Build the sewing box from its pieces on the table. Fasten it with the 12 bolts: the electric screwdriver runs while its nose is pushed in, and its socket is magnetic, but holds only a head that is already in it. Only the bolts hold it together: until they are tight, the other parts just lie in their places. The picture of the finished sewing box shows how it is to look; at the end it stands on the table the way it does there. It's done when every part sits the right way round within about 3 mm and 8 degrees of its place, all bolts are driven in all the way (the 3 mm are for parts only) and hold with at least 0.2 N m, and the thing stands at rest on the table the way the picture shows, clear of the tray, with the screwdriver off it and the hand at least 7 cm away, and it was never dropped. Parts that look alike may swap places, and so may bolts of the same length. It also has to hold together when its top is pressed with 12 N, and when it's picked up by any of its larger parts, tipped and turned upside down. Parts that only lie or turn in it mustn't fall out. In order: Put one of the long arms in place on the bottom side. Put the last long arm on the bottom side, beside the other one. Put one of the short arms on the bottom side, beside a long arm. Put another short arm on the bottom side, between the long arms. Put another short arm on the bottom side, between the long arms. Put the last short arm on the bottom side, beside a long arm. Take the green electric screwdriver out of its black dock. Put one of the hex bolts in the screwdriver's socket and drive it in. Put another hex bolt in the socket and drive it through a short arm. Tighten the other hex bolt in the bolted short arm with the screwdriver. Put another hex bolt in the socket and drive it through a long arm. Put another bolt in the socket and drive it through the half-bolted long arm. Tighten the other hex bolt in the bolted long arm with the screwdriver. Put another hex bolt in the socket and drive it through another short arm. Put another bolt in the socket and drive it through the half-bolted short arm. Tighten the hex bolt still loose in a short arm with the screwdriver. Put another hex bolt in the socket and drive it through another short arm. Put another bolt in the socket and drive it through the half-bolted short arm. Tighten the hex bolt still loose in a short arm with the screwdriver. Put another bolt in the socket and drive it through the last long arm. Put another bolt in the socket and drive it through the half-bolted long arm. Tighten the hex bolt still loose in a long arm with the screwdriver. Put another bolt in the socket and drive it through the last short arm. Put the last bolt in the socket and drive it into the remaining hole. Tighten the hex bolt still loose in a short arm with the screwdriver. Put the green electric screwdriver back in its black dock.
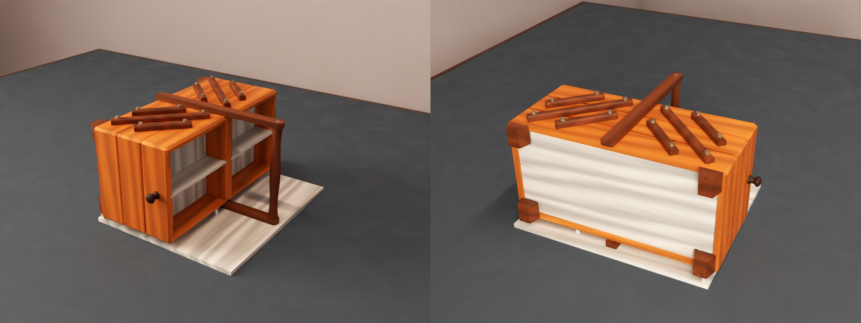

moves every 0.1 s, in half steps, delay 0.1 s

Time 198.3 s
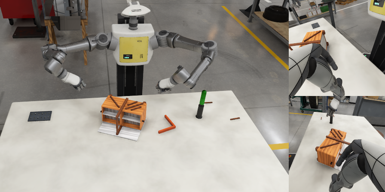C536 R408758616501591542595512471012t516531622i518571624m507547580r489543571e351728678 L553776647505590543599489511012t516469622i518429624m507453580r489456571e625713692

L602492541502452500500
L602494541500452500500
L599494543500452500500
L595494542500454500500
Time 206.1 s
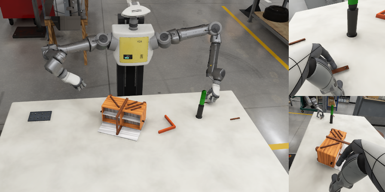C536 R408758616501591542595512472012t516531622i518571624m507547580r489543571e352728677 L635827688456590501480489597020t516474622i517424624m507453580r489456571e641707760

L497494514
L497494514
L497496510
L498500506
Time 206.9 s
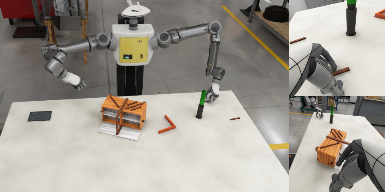C536 R408758616501591542595512472012t516531622i518571624m507547580r489543571e352728677 L635828690456590501480489597020t516474622i517424624m507453580r489456571e641707761

L499494514
L497492514
L497494514
L497496514
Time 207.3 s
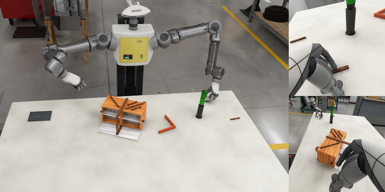C536 R408758616501591542595512472012t516531622i518571624m507547580r489543571e352728677 L634827692456590501480489597020t516474622i517424624m507453580r489456571e640705763

L497496512
L497496510
L497494508
L500492504t500498500i500501500
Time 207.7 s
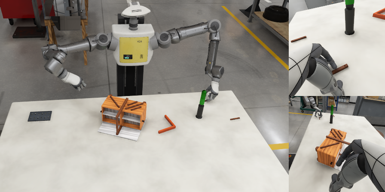C536 R408758616501591542595512472012t516531622i518571624m507547580r489543571e352728677 L634826694456590501480489597020t516474622i517424624m507453580r489456571e639704764

L504486500t501495500
L510482501t500496499i500504499m500500499r500500499
L528482502t500494499i501507498m500500496r500500497
L546486503t500495499i501508498
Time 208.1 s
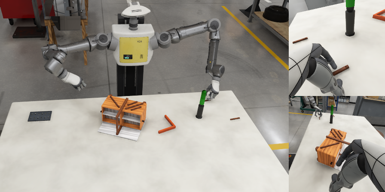C536 R408758616501591542595512472012t516531622i518571624m507547580r489543571e352728677 L636823694456590501480489597014t516470622i517426624m507453580r489456571e639703766

L542488503t500495499m500500497r500500497
L530492504t500501500i500499501m500500503r500500503
L516494503m500500502
Lm500500502
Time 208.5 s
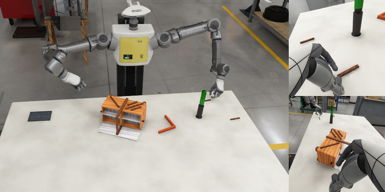C536 R409758616501591542595512472012t516531622i518571624m507547580r489543571e352728677 L644821695456590501480488597008t517467621i518431623m507453578r489456570e639703765

Lt500502501m500500502
hold
hold
L500498502
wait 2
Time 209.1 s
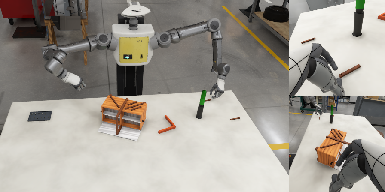C536 R408758616501591542595512472012t516531622i518571624m507547580r489543571e352728677 L645821695456590501480489597012t516469622i518430623m507453580r489456572e639703765

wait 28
L494500500t501497500i500503500
L488504495498496500500t500497499i500502499r500500499
L480506493498490498500t501494498i501505498m500500497r500500497
L475510490500486498500t501494498i501505498
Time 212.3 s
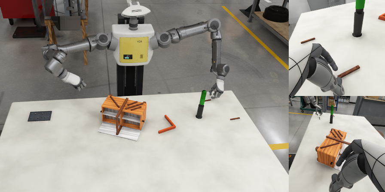C536 R409758616501591542595512472012t516531622i518571624m507547580r489543571e352728677 L642822693456590498475490596006t517465621i519433622m507453579r489456570e639703765

L473512488500486500500t500495499m500500496r500500497
L475512488500486500500t500497500i500503500m500500497r500500497
L480514493500488498500t499503502i499497502m500500503r500500503
L484514499500492498500
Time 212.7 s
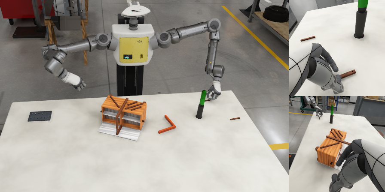C536 R408758616501591542595512472012t516531622i518571624m507547580r489543571e352728677 L637826690456590494466490594001t518462621i519436622m507453576r489456568e639704764

L488514499502494498500m500500503
L490512499502496500500m500499502r500500501
L492506499t500501500
L498502502
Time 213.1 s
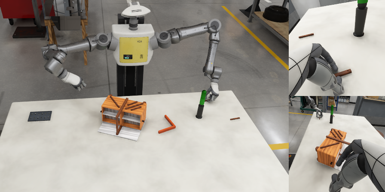C536 R409758616501591542595512472012t516531622i518571624m507547580r489543571e352728677 L634828690456589493464489593007t517465623i518432624m507453580r489456571e640705762

hold
L502500502500500498500
hold
hold
